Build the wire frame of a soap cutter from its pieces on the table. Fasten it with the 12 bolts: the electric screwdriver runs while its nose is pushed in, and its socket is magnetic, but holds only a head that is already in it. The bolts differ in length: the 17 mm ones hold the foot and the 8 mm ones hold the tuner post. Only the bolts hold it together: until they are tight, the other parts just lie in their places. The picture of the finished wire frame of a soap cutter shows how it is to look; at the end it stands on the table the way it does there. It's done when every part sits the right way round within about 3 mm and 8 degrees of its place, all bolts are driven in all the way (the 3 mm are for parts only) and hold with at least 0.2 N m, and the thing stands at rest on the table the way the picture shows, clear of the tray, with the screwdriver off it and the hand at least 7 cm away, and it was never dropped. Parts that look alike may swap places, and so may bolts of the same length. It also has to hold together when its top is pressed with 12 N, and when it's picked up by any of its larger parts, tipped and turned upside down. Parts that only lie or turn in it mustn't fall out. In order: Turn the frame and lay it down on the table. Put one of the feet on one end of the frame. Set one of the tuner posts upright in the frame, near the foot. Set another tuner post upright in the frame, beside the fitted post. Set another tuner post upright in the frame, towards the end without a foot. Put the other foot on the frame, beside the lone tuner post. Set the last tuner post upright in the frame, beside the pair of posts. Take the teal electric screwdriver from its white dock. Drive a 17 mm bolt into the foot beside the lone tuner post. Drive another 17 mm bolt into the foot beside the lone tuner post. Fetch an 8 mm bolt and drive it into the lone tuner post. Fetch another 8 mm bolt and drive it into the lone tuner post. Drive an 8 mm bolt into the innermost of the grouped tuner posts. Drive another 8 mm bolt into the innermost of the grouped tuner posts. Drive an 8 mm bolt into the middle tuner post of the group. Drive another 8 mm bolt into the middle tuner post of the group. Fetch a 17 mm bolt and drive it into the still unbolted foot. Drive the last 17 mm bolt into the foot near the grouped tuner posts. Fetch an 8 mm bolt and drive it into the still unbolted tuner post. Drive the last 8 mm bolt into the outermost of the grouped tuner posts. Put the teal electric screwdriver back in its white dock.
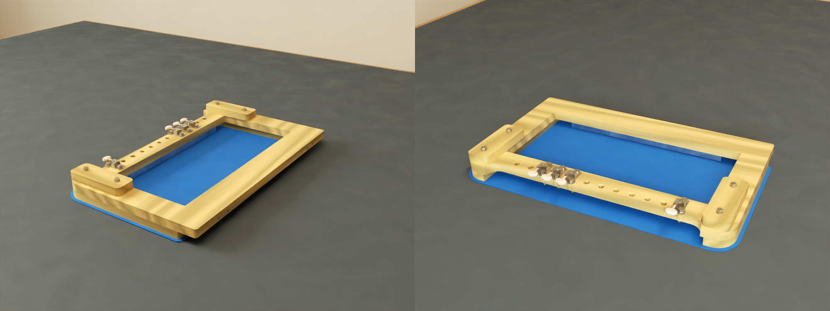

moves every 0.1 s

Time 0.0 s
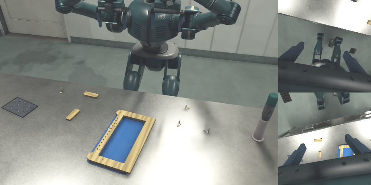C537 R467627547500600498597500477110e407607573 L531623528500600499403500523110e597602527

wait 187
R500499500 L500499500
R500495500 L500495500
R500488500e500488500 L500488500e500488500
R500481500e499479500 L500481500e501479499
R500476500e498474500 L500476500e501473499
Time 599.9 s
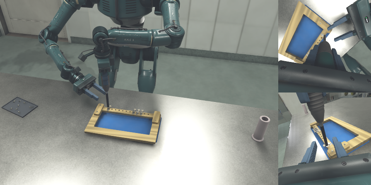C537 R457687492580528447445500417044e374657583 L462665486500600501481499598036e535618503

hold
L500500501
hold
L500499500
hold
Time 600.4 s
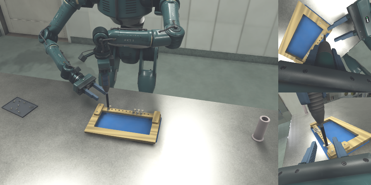C537 R457687492580528447445500417044e374657583 L462665486500600501481499598036e535618503

hold
Le496517504
hold
hold
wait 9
L500501500
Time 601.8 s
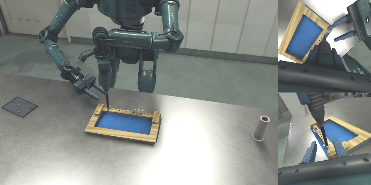C537 R457687492580528447445500417044e374658583 L462665486500600501481499598036e534623504

L500504500
L500506500
L500506500
hold
L500505500
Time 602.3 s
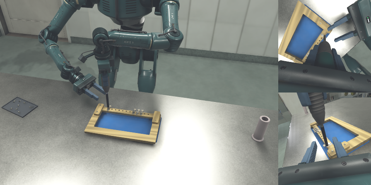C537 R457687492580528447445500417044e374658583 L462666486500600501481499598036e534623504

hold
hold
hold
hold
hold
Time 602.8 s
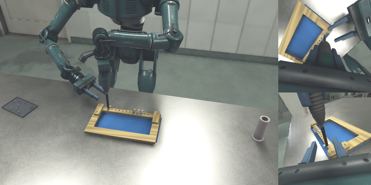C537 R457687492580528447445500417044e374658583 L462666486500600501481499598036e534623504

L500505500e499511503
hold
L500505500
hold
R499501498501500501462 L500505500
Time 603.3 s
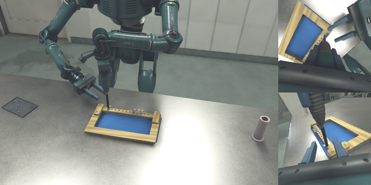C537 R457687492580528447445500417044e374658583 L462666486500600501481499598036e533625504

R498502496501500502500
R497504491503500504500 L500506500
R496507487505500507500
R495510484505500508500
R495515485505500507500
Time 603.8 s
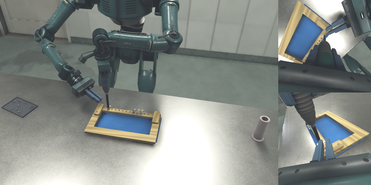C537 R455690486577538449445499417007e372652575 L462667486500600501481499598036e533625504

R496516489504500505500
R498514495502500503500 L500506500
R500511499
R500508500
R499505500
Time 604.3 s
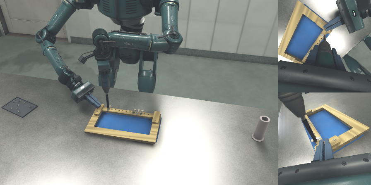C537 R454697484575544450445500417003e375653572 L462667486500600501481499598036e533626505

R500502500
hold
L500506500
hold
hold
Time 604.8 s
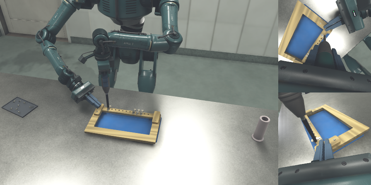C537 R454697484575543450445500417003e375653572 L462667486500600500481500598036e533626505

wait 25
L501504500
L500500500
L500495500
L500492500e501491497
R499498501 L500484500e502482495
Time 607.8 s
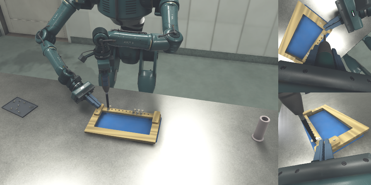C537 R454697483575543450445500417003e375653572 L462666486500600501481499598036e534624504

R497492503500500500508 L501472500e501475494
R490483504502501501500 L511470496e510474494
R480477507506502502500 L525473490e524473495
R469481508512504503500 L537478486
R458493510517507504500 L543482485
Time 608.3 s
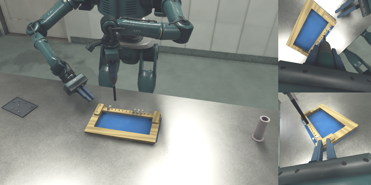C537 R443688486571552453441508420011e365643572 L474651481499600501481499598036e543612502

R451502511520509505500 L544485485e536491505
R448504512521510506500 L541486486e534487506
R448504512521511507500 L532488489e527484505
R446504512521512507500e487477508 L523493492
R448503512519512507500 L512495496
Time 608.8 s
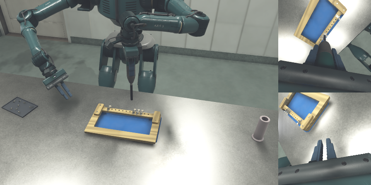C537 R415690492554576464424527441011e355629577 L492645475499600501481499598036e559606505

R447501511518513508500
R449505513518514509500 L501501500
R447502511518515510500
R447502512517515510500
R446502513516516511500
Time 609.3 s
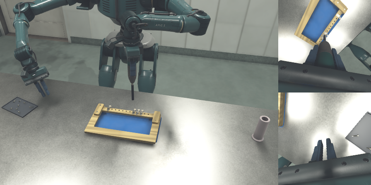C537 R389692497534592479408527470011e352620580 L492646475500600501481499598036e560605505

R447502513514516511500
R447501512513516512500
R448501512513516512500
R449501512512517512500
R457509510509514511500
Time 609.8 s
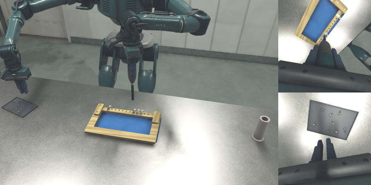C537 R358693504507600497401507509011e351617579 L492646475500600501481499598036e560605505

R469521508506510509500e504502491
R482526505504506506500
R492522502
R499514500
R500506500
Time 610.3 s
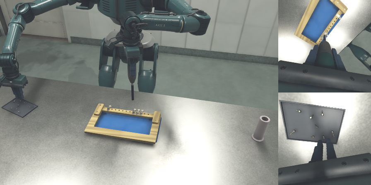C537 R351704505500600502401500516011e354620575 L492646475500600501481499598036e560604505

hold
hold
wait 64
R500500499
R500501496
R499502494500501500500
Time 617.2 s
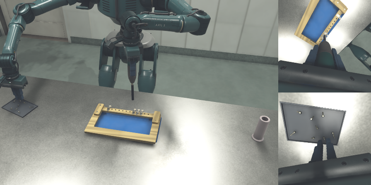C537 R351704504500600502401499516011e354620575 L492646475500600501481499598036e560604505

R499503494
R499504496500501500500
R500504498
R500504500
R500504501
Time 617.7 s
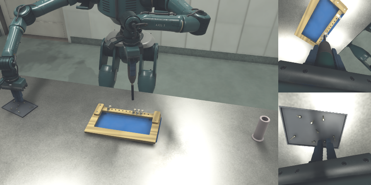C537 R351706503500600502402500517011e355621572 L492646475500600501481499598036e560604505

R500503501
R500502500
R500501500500500500496
hold
hold
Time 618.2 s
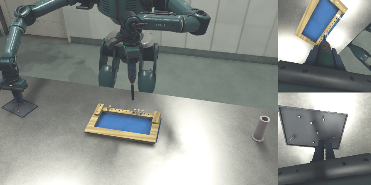C537 R351707503500600502402500517007e356622572 L492646475500600501481499598036e560604505

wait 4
R500499498
R499498496
R499498494
R498499493
R498501493
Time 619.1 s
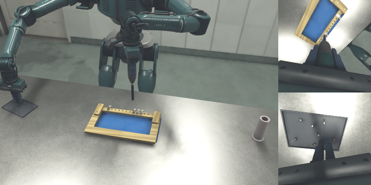C537 R350706500500600502402500517007e357622570 L492646475500600501481499598036e560604505

R499502495
R500501497
R500500499500500500504
hold
hold
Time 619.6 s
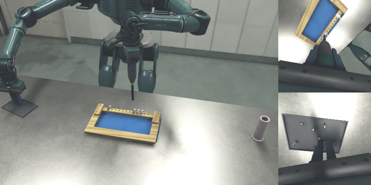C537 R350707499500600502402500517011e358623568 L492646475500600501481499598036e560604505

hold
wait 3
R500497501
R500492502500500500503
R501491505
R502494509
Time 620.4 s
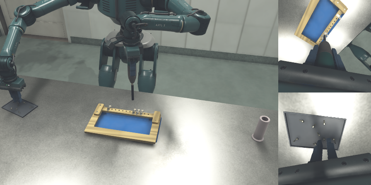C537 R350704500500600502402500517014e356621570 L492646475500600501481499598036e560604505

R502497508500500500496
hold
hold
hold
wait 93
R500502500499499500500
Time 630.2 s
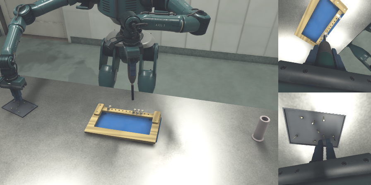C537 R351703502500600502402500517009e355621572 L492646475500600501481499598036e560604505

R500504500
R500505501500499500500
R500505500
R500505500
R500504500
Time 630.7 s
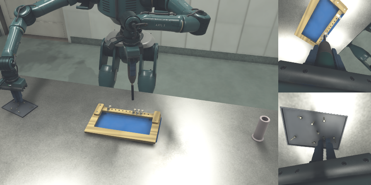C537 R351706502500600501401500516009e356622572 L492646475500600501481499598036e560604505

hold
hold
R501500500500500500503
R501500500500500500503
R500500500500500500495
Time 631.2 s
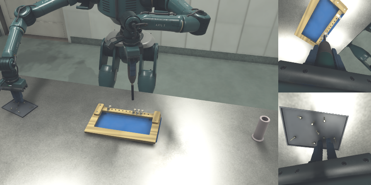C537 R351706502500600501401500516012e356622572 L492646475500600501481499598036e560604505

hold
hold
hold
hold
hold
